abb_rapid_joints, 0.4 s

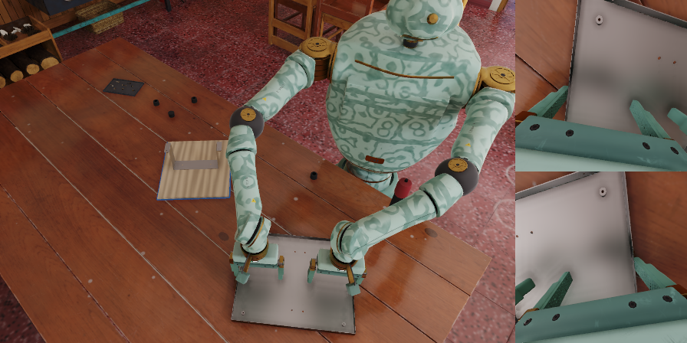R joints 94 27 -103 55 -107 84 -9, 635 -239 19, -1 6 -100, 22 -97 -6, 110. L joints 93 -8 -106 42 -108 84 40, 592 -43 18, 1 -6 -100, 22 -97 6, 110. Torso joints 245. Base. Camera 1096 -74 972, -63 -23 -74, -33 94 -1
T_ROB_R: MoveAbsJ [93.8,26.6,-103.5,54.8,-106.9,84.1,-9.5], vmax, fine, tool0;
T_ROB_R: g_MoveTo 110.0;
T_ROB_L: MoveAbsJ [92.6,-8.5,-105.6,42.2,-108.3,83.8,39.8], vmax, fine, tool0;
T_ROB_L: g_MoveTo 110.0;
Set_torso [245.0];
Set_base [0.0,0.0,0.0];

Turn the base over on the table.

T_ROB_R: MoveAbsJ [93.9,26.6,-102.8,55.7,-105.7,84.6,-9.8], vmax, fine, tool0;
T_ROB_L: MoveAbsJ [93.1,-8.6,-105.6,42.8,-106.5,82.2,40.6], vmax, fine, tool0;
Set_torso [247.0];
Set_base [-0.1,0.0,0.0];
